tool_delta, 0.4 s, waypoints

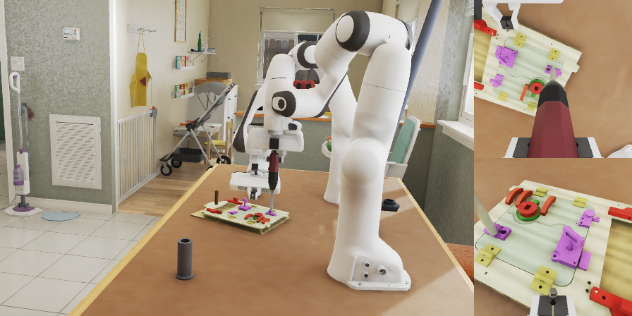R 85 534 1750, -14 51 -85, -99 0 16, 2. L 149 358 1638, 0 100 1, 99 0 -16, 34. Camera 590, 1 22 98, 100 -4 0

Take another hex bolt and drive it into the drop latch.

R495500505500500500498 L500500503500500500466
